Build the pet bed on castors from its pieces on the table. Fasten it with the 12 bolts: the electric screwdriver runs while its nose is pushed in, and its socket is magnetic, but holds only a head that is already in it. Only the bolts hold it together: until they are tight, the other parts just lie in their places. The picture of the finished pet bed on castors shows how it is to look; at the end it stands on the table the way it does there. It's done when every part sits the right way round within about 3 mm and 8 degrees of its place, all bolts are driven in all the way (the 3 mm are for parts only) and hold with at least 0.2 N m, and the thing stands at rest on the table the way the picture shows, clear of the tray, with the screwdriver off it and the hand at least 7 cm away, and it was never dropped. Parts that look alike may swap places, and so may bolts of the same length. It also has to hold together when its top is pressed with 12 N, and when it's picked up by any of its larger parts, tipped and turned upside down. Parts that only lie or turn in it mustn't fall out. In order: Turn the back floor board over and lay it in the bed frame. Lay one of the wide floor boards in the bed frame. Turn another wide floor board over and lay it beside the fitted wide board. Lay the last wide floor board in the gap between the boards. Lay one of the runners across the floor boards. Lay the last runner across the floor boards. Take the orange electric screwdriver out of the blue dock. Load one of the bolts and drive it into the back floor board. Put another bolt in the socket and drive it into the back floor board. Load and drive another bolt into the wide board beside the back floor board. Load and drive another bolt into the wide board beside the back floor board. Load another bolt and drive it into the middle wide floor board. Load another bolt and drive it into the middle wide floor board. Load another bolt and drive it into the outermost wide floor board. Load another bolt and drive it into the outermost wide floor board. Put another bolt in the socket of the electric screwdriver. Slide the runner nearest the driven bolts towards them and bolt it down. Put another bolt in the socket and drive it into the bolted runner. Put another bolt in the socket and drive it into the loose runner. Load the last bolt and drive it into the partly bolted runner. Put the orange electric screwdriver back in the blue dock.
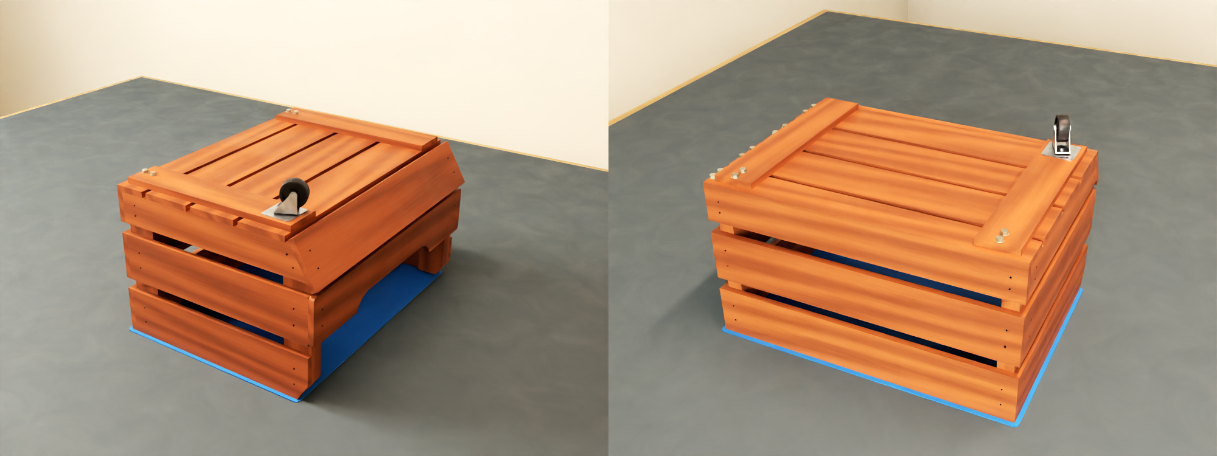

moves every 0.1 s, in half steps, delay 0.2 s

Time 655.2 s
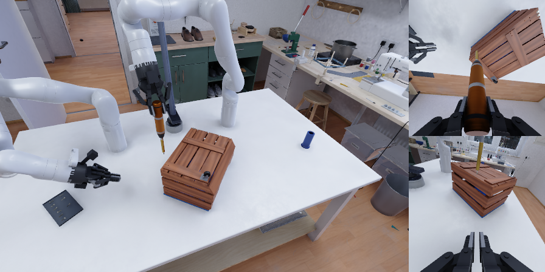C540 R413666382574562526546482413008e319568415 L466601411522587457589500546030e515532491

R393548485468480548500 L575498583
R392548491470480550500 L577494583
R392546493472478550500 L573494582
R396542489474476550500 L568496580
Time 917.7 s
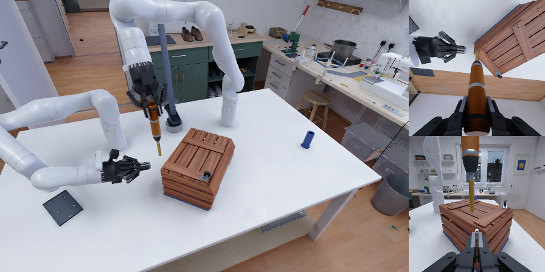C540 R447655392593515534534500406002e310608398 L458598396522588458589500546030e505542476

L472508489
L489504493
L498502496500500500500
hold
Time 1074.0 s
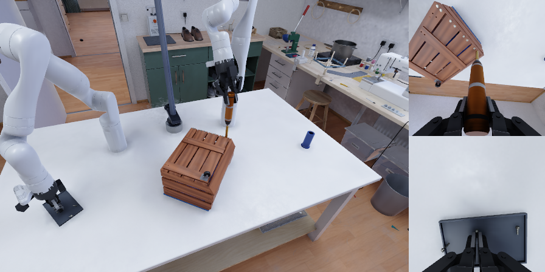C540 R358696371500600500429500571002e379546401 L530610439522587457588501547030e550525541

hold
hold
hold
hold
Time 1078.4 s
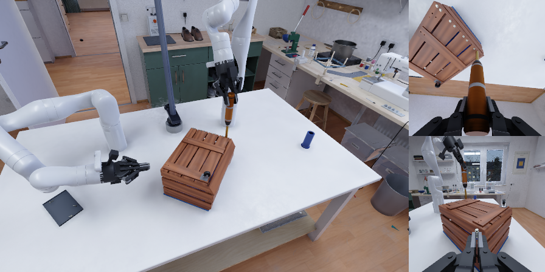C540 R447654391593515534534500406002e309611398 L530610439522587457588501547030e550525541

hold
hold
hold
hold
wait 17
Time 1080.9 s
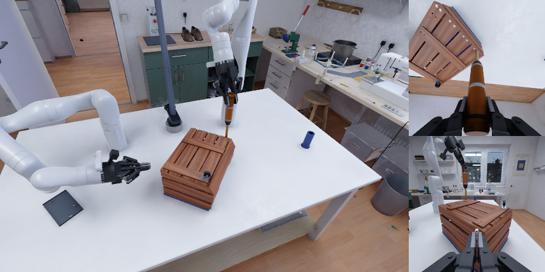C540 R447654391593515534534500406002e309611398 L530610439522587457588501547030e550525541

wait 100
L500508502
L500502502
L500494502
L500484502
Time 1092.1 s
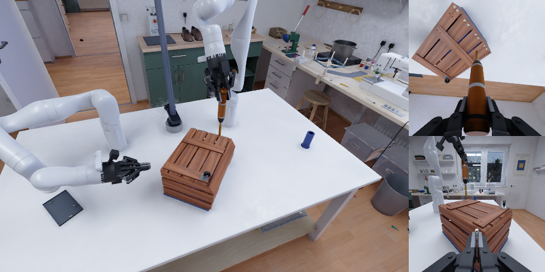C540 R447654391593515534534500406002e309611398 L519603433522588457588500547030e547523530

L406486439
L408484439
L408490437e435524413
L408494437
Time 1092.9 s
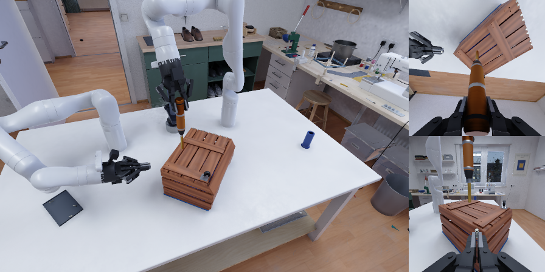C540 R447654391593515534534500406002e309611398 L476598405522588458588500547030e518533484

L429492450
L430498454
L439508465
L453510478
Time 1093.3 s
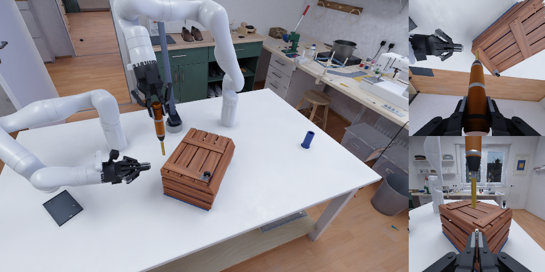C540 R447654391593515534534500406002e309611398 L460597394522588458588500547030e501546472

L470506488
L485504496
L496502499
hold
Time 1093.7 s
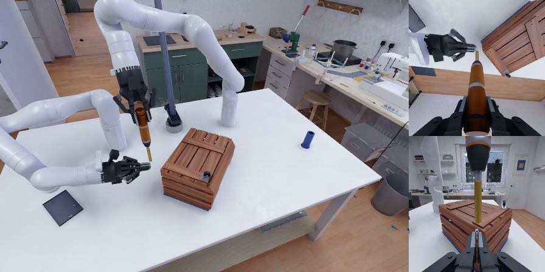C540 R447654391593515534534500406002e309611398 L451599390522588457588500547030e493553469

hold
L500496500
hold
hold
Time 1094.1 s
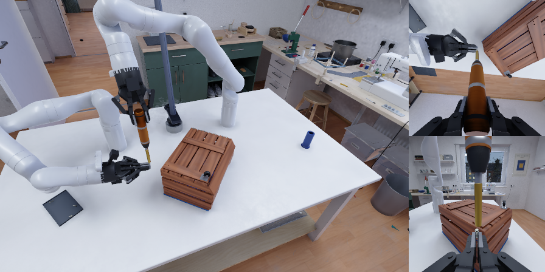C540 R447654391593515534534500406002e309611398 L451599390522588457588500547030e493552469

hold
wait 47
L500502502
L498504502
L498506502
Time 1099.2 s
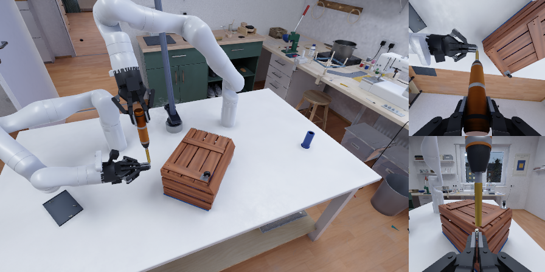C540 R447654391593515534534500406002e309611398 L451599390522588457588501547030e493552469

L498506502
L498508500
L498506500
L500506500
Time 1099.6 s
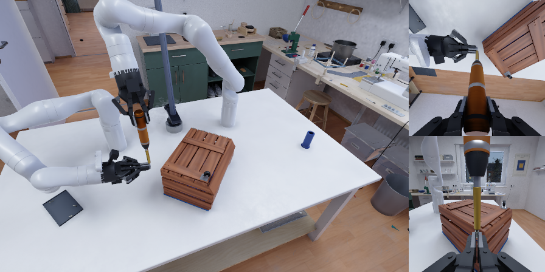C540 R447654391593515534534500406002e309611398 L450601391522588457588500547030e494552469

R500498500 L500508502
L500512500
L500514500
L500514500
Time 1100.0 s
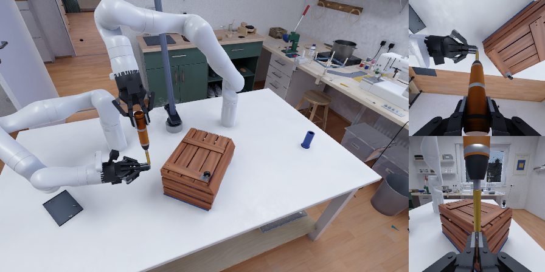C540 R447655391593515534534500406002e309611398 L450602391522587457588501547030e495551469

L500512502
L498512502
L498512502
hold
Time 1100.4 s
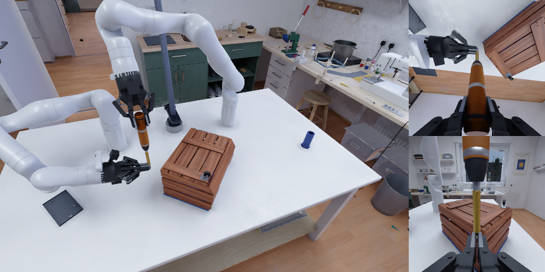C540 R447655391593516534534500406002e309611398 L450603391522588457588501547030e495551469

L498508500
L498500500
L498498498
hold
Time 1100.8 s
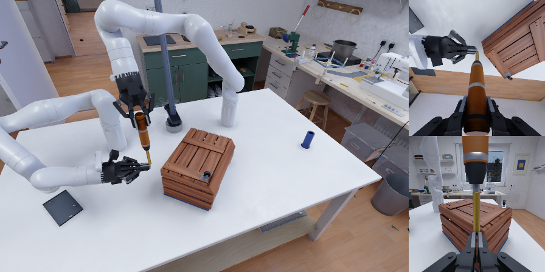C540 R447655391593515534534500406000e309611398 L451603391523587457588500547030e494551469

L496502499
hold
hold
hold
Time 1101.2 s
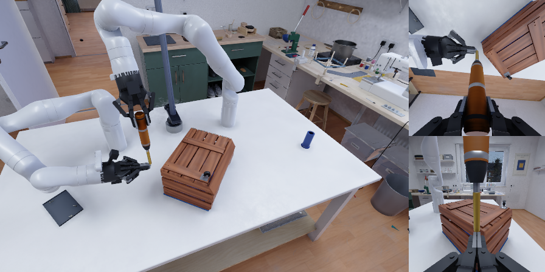C540 R447654391593515534534500406000e309611398 L450602391523587457588499547030e494552469

L498500500
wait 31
R502500500500500500514
R502500500500500500506
hold
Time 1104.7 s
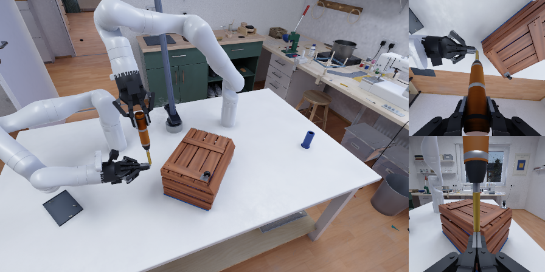C540 R447654391593515534534500406000e309611398 L450602391523587457588499547030e494552469

hold
R500498502
hold
hold
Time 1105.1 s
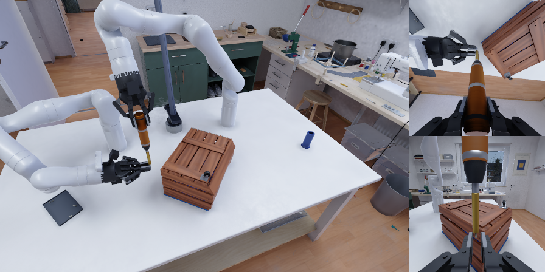C540 R447654391593515534534500406012e309611398 L450603391523587457588500547030e494551469

hold
L500500500500500502500
hold
hold
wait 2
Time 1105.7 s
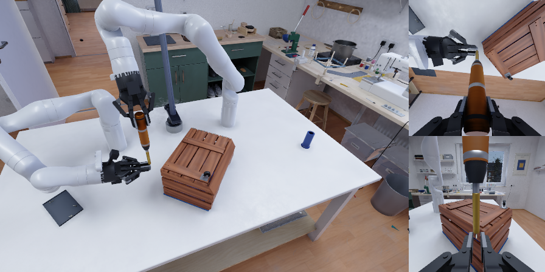C540 R447654391593515534534500406012e309611398 L450603391522588457588500547030e495551469

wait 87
L500498500
L498496500
L498490500
L500480500
L504470501
L509466505
L518470512
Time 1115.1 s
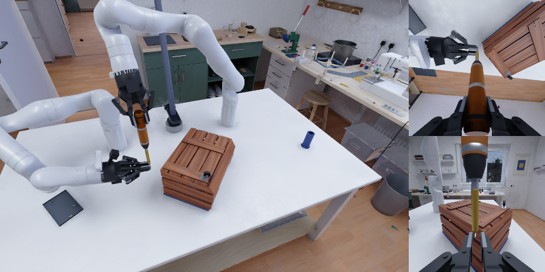C540 R447654391593515534534500406012e309611398 L450599391522588457588501547030e494552469

L537478526
L555486536
R496500500 L566494544
R494500501 L571498550
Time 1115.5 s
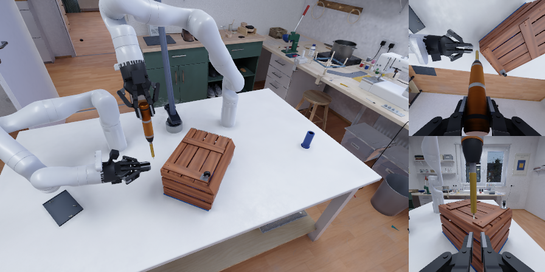C540 R447654391593515534534500406012e309611398 L456595395522588457588501547030e498548472

R488496498496500500500 L579498553
R481492496492498501500 L585494554
R492484503476496505500 L591494555
R514476516457492509500 L594496557
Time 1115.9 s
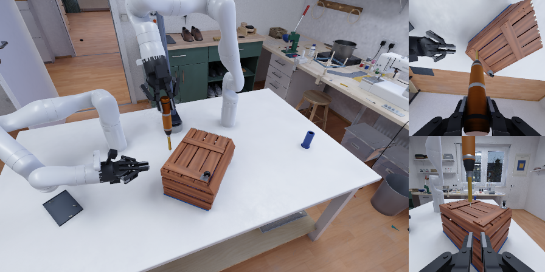C540 R444654390593516533534497406012e308609400 L474595406522587457589501547030e520532487

R538470532439484514500 L592500559
R555468539427478515537 L588500558
R566468544423470516500 L586498556
R566472542424466518500 L588496556
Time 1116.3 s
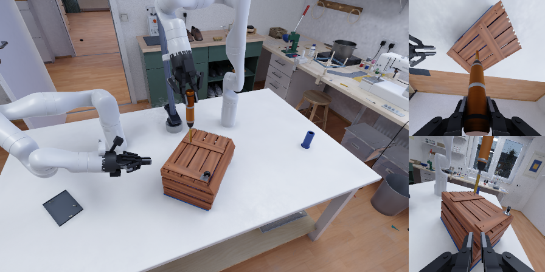C540 R452648396587538532546464419012e315590401 L494595418521588457589501546030e536525505

R565478540428462519500 L590496555
R563486540430458521500 L590498557
R561494539434452520500 L591498551
R559498541438448522500 L592498541
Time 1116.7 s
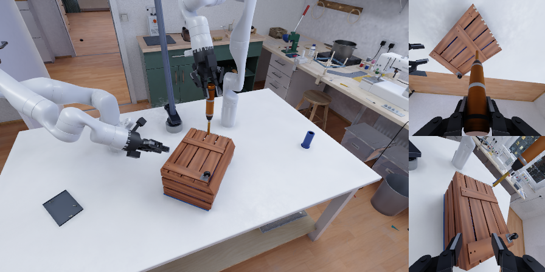C540 R466643405571566526570439464049e338561402 L513595430522588457589501546030e546523525

R558502541444446523500 L590496527
R556504541451446524500 L585494520
R553506536455448524500 L575494521
R551504536461448523500 L568498532
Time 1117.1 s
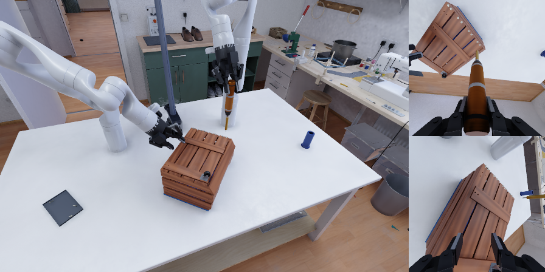C540 R478644413549585519583448520049e367544407 L532595437521588457589501546030e550525541

R547502535467448524500 L563498540
R546504533471448526500 L560498543e519518556
R546506533473448528500 L556498545
R546510533475446527500 L557500551
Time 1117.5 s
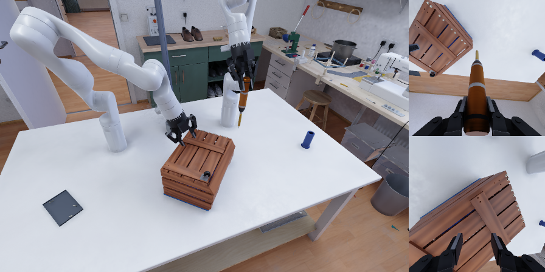C540 R489645421527596510573473563049e393540408 L547595445522588457589501546030e553528554

R546514531479446529500 L560498561
R541518525485452526500 L561500569
R526524517490466519500 L555498568
R513526506495482511500 L543498555
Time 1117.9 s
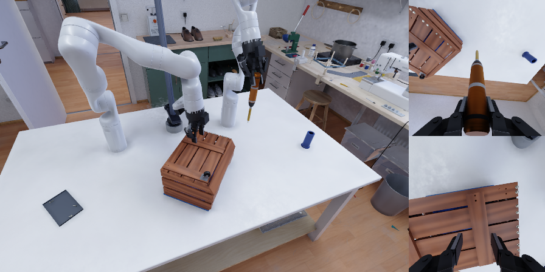C540 R499647427505600502546496589049e420547407 L559595457521588457589501546030e557534568

R504520501 L527498535
R500512498 L514500516
hold
R500502500500500500500 L500498502
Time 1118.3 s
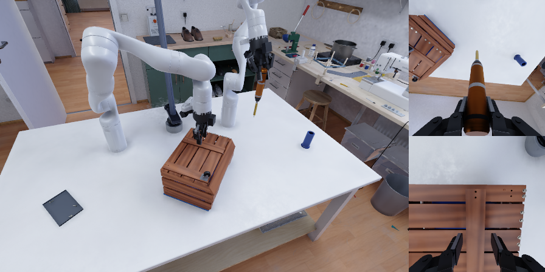C540 R500651428500600500538500592049e427551406 L566595466522588457589501546030e559539576

hold
hold
hold
hold
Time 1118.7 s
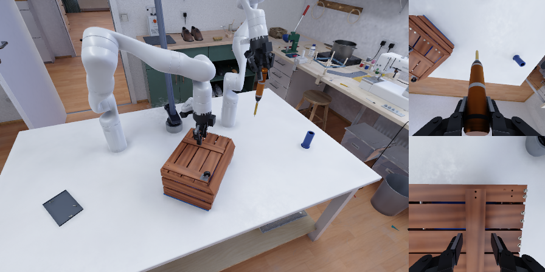C540 R500651428500600500538500592049e427551406 L566595466522588457588501547030e559539576

hold
hold
hold
hold
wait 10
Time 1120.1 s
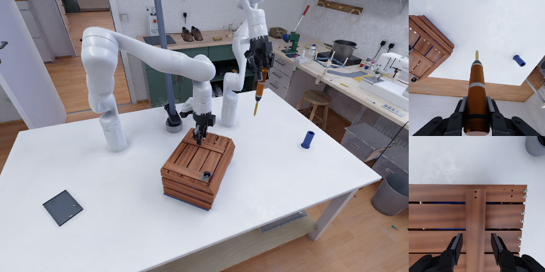C540 R500651428500600500538500592049e427551406 L566595466522588457588501547030e559539576

hold
hold
hold
hold
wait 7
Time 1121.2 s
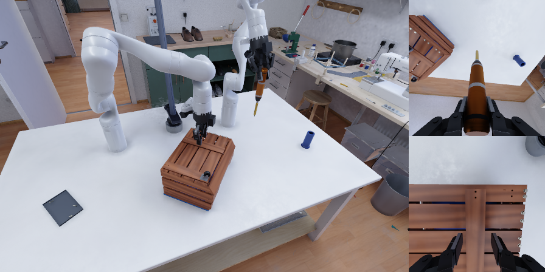C540 R500651428500600500538500592049e427551406 L566595466522588457588501547030e559539576

hold
hold
hold
hold
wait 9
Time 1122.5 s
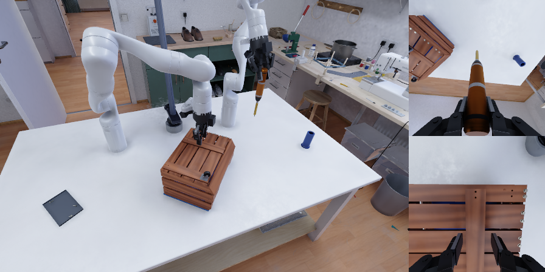C540 R500651428500600500538500592049e427551406 L566595466522588457588501547030e559539576

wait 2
R500504498
R500508498
R498514496
R498514498500502500500
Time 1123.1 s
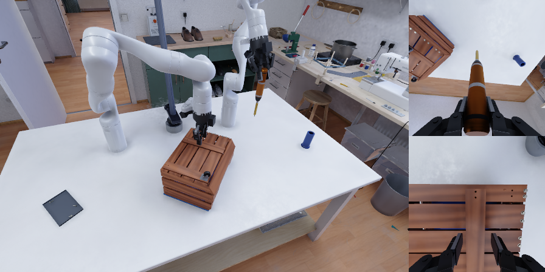C540 R500652428500600500538500592049e427551406 L566595466522588457588501547030e559539576

R498516496
R500512498
R502508498
R502504500
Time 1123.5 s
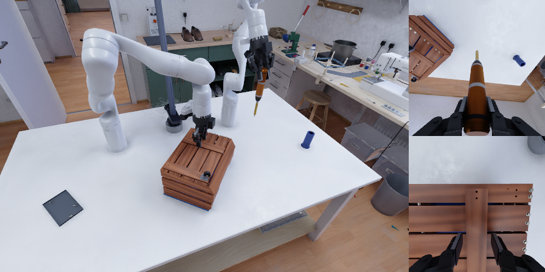C540 R500655427500600500539500592049e427552405 L566595466522588457588501547030e559539576

R500504500
hold
hold
hold
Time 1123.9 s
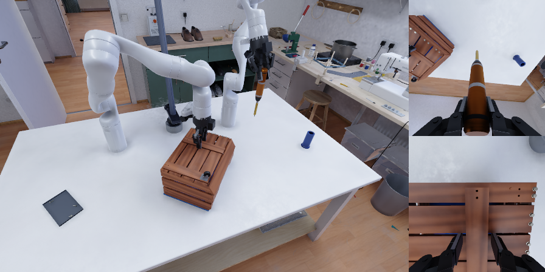C540 R500656427500600500539500592049e428552405 L566595466522588457588501547030e559539576

hold
hold
hold
hold
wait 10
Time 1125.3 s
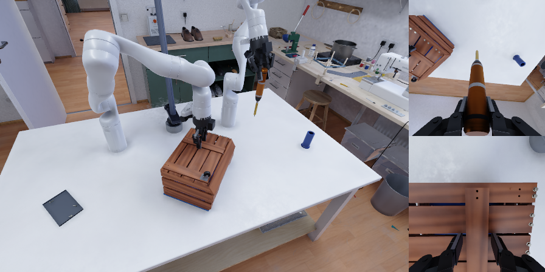C540 R500656427500600500539500592049e428552405 L566595466522588457588501547030e559539576

hold
hold
hold
hold
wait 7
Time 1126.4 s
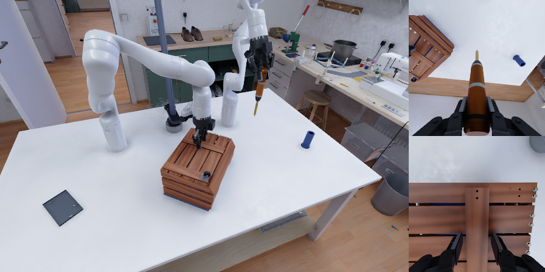C540 R500656427500600500539500592049e428552405 L566595466522588457588501547030e559539576

hold
hold
hold
hold
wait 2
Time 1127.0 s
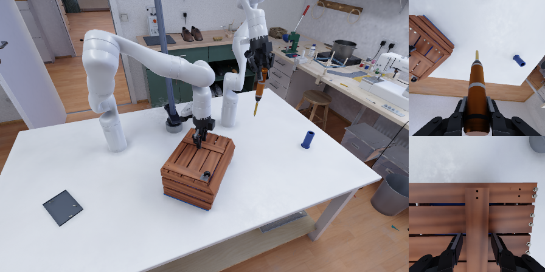C540 R500656427500600500539500592049e428552405 L566595466522588457588501547030e559539576

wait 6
R500500500500500500460
R500500500500500500460
R500500500500500500460
R500500500500500500464
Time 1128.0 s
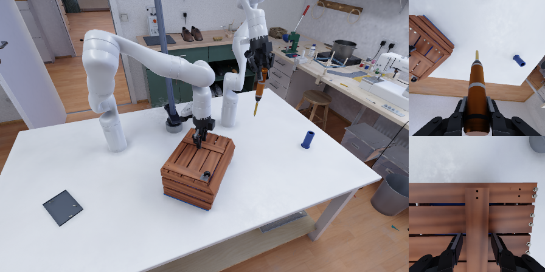C540 R500656427500600500539500592037e428552405 L566595466522588457588501547030e559539576

hold
hold
hold
hold
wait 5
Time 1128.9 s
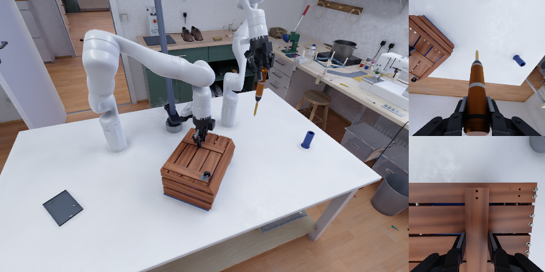C540 R500656427500600500539500592037e428552405 L566595466522588457588501547030e559539576

hold
hold
hold
hold
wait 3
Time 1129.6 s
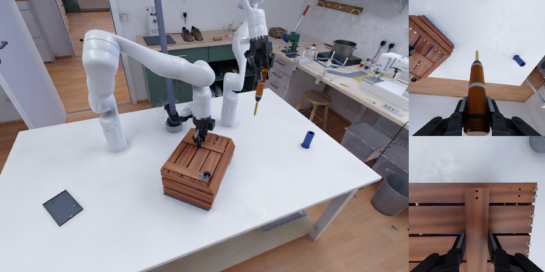C540 R500656427500600500539500592037e428552405 L566595466522588457588501547030e559539576

hold
hold
hold
hold
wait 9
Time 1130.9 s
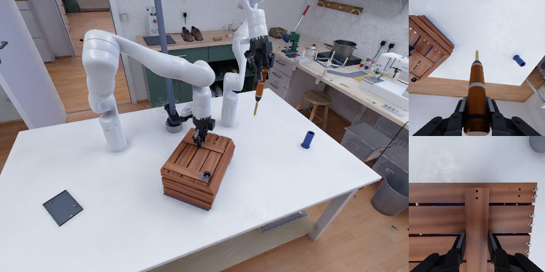C540 R500656427500600500539500592037e428552405 L566595466522588457588501547030e559539576

hold
hold
hold
hold
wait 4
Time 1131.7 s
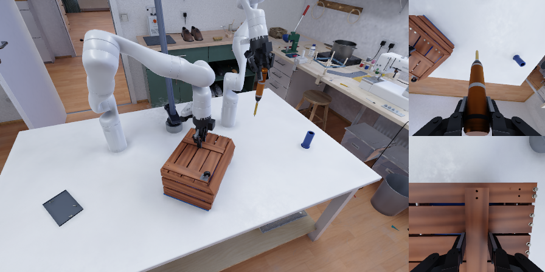C540 R500656427500600500539500592037e428552405 L566595466522588457588501547030e559539576

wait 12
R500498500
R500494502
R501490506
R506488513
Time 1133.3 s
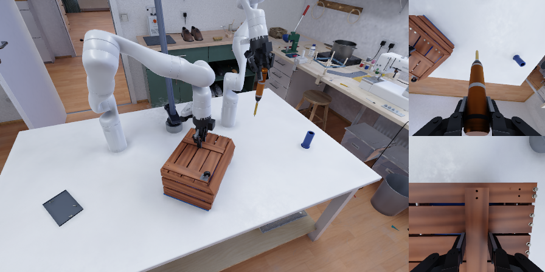C540 R500656427500600500539500592037e428552405 L566595466522588457588501547030e559539576

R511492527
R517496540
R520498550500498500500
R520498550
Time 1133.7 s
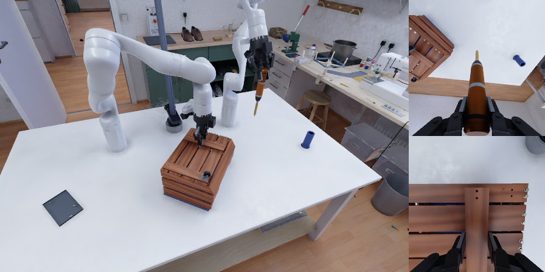C540 R502654431500600500539500592037e430551408 L566595466522588457588501547030e559539576

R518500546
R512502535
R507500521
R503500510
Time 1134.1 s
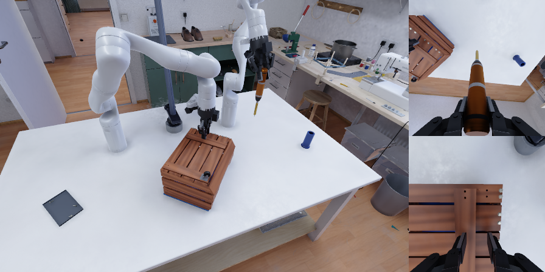C540 R506653441500600500539500592016e436552412 L566595466522588457588501547030e559539576

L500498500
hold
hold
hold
